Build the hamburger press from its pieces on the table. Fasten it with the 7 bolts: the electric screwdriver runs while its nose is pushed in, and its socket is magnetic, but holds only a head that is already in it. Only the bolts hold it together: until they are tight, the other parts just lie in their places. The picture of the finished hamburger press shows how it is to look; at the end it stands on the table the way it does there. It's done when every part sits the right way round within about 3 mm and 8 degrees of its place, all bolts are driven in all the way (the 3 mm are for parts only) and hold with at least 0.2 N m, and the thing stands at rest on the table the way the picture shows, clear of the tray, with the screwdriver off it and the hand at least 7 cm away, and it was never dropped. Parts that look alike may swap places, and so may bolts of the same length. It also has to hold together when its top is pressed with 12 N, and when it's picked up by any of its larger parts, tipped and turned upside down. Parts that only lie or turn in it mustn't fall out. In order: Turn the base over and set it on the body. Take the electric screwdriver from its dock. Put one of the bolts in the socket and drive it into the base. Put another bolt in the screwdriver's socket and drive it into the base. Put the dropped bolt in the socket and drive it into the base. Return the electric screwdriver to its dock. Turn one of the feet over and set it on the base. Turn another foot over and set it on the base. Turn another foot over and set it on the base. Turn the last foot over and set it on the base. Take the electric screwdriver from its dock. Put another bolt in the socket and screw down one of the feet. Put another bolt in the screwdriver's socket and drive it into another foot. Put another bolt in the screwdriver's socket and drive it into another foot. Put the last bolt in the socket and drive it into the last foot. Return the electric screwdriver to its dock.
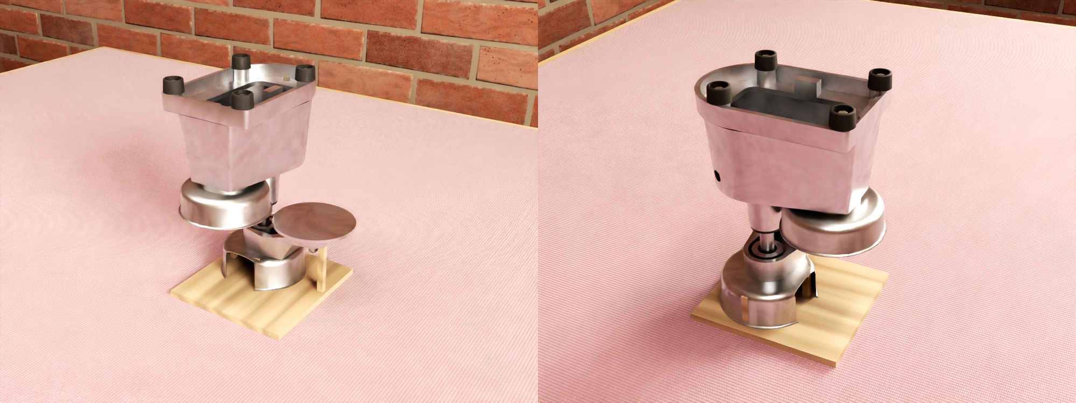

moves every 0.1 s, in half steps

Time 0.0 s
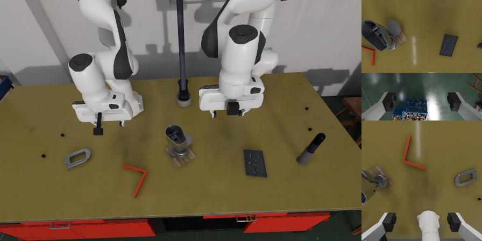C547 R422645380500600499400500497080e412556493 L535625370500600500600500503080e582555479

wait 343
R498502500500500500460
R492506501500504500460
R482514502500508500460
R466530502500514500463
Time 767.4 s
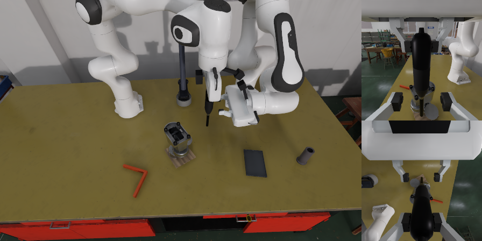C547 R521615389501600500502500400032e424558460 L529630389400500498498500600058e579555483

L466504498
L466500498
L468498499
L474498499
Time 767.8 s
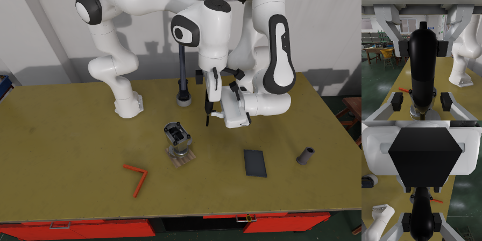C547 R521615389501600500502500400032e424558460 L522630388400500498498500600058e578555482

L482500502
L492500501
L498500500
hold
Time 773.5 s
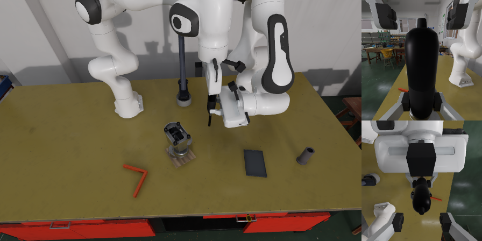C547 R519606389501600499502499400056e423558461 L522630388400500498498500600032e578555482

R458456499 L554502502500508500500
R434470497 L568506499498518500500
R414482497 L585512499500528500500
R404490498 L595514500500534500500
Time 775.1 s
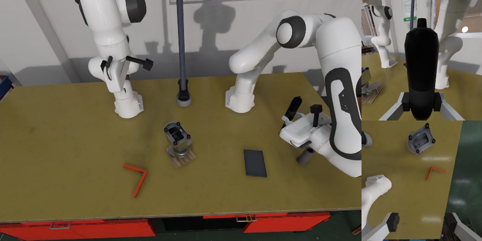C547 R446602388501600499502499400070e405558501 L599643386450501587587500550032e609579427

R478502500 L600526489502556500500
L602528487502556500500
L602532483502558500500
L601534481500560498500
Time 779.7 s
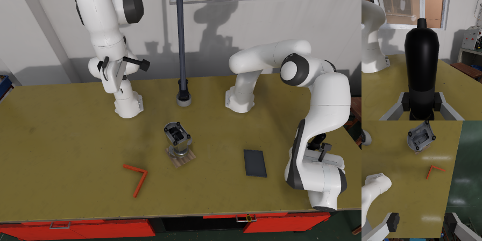C547 R444602388501600499502499400070e405558501 L642688380529500596596500471032e615611409

L500506500500500500524
hold
hold
hold
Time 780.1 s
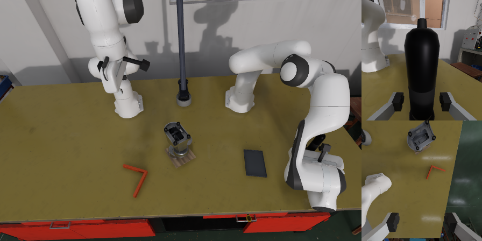C547 R444602388501600499502499400070e405558501 L642689380529500596596500471056e615611409

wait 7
L500500498
L499500492
L494500479
L490500465
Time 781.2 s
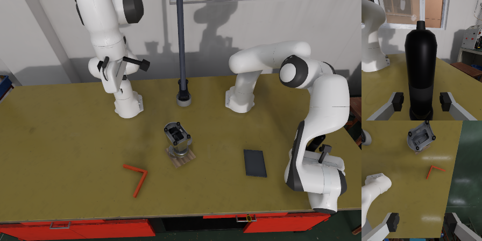C547 R444602388501600499502499400070e405558501 L641689378529500596596500471056e614613408

L484494458
L485482456
L488466462500500500514e485518490
L493454473
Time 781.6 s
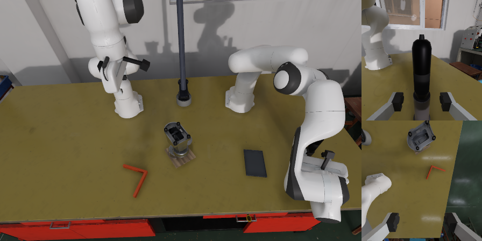C547 R444602388501600499502499400070e405558501 L639686370529501596596500471056e610618405

L498452486
L499460494
L502476498
hold
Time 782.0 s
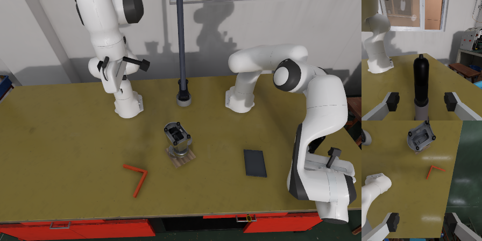C547 R444602388501600499502499400070e405558501 L638678367529501596596500471070e609615406

hold
hold
hold
hold
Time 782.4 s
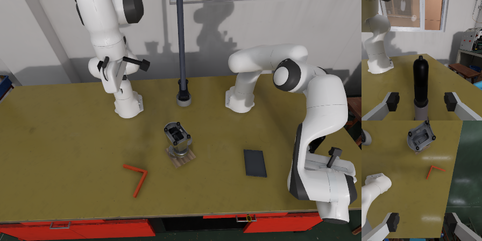C547 R444602388501600499502499400070e405558501 L638677367529501596596500471070e609615406

hold
hold
hold
hold
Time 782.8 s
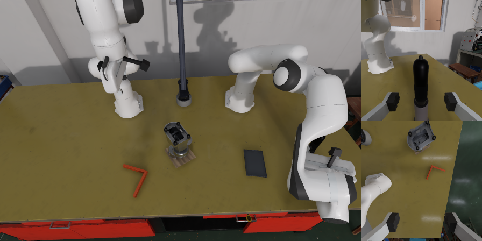C547 R444602388501600499502499400070e405558501 L638677367529501596596500471070e609615406

hold
hold
hold
hold
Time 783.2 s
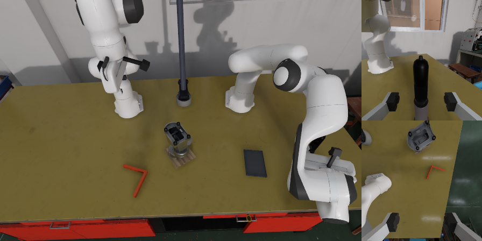C547 R444602388501600499502499400070e405558501 L638677367529501596596500471070e609615406

done
